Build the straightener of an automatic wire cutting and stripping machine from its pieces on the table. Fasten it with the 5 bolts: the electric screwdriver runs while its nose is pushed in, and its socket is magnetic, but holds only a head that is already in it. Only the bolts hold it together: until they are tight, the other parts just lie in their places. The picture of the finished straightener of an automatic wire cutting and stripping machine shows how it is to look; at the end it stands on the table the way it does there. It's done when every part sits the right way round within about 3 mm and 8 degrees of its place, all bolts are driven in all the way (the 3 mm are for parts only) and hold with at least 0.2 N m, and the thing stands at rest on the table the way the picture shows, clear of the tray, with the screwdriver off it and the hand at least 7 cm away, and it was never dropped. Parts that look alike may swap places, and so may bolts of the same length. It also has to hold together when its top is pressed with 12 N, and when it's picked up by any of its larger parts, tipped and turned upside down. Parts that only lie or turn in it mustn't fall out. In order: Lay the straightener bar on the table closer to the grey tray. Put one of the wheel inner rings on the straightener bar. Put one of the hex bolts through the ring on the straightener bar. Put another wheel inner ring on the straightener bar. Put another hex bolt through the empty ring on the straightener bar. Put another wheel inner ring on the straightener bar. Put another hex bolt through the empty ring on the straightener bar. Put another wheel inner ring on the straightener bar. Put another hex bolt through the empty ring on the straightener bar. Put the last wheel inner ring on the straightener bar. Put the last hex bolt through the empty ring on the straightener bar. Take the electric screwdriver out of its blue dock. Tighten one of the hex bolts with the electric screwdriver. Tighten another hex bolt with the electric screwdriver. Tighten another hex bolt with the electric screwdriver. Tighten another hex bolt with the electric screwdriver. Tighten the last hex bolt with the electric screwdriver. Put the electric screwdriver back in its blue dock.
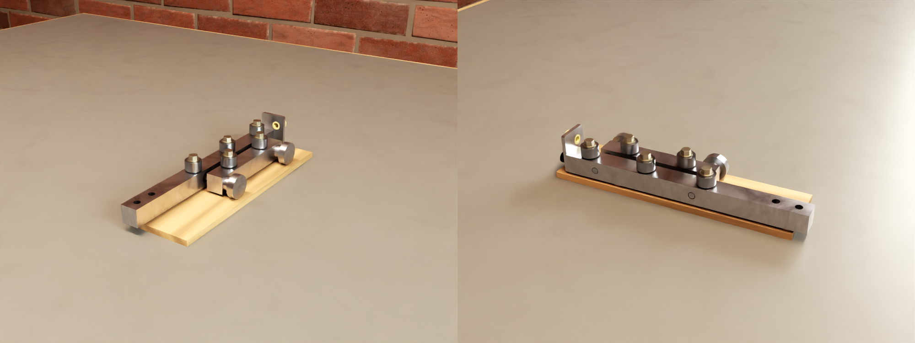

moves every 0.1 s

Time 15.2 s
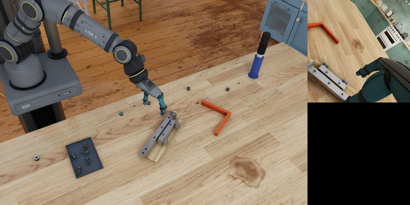C544 R501675423498600500583502444052t513512607i517571608m503581606e407600462

R527555489499492497500t502537493i499477499m500487500
R522548492499494497500t499483498i501511497m500499500
R514537494500496498500t499473501i501517498m500501500
R507525496500497499500t499465502i501520498m500508500
R502513498t500482499i501512498
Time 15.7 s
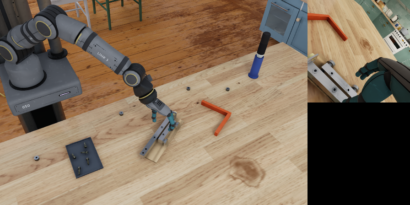C544 R508692420500600500586500450053t513508606i518572607m503575606e416611456

R500506499
hold
Ri500502499
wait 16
R500500499
R500505499
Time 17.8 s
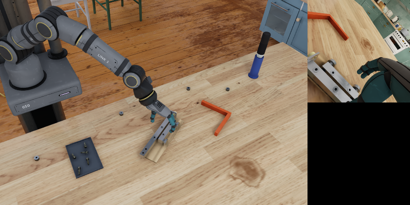C544 R508693420500600500587500450068t513499605i518580605m503580606e417612456

R501510498
R501516498500500499500
R501520498
R501521499
R501519499
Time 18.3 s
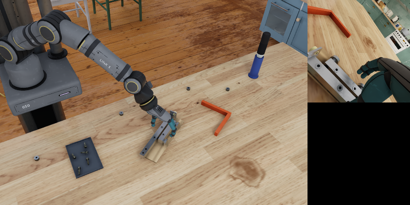C544 R509700420501600500587499451068t513499605i518580605m503580606e419616455

R500516499
R499512499
R499508499
hold
hold
